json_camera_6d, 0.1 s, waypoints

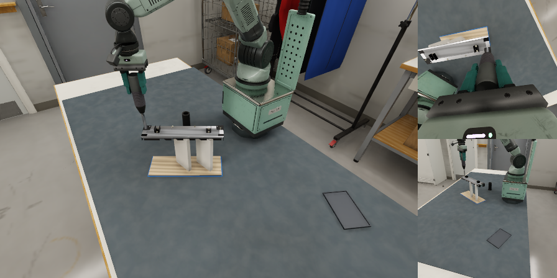R -241 -167 757, 0 76 64, -100 1 0, 37. Camera 1482, 0 -76 -65
{"arm": {"position": [-0.241, -0.167, 0.757], "rotation": [0.009, 0.645, -0.764, -1.000, 0.009, -0.004], "gripper": 0.037}}

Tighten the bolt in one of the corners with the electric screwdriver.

{"arm": {"position": [-0.241, -0.168, 0.757], "rotation": [0.022, 0.645, -0.764, -1.000, 0.016, -0.016], "gripper": 0.027}}
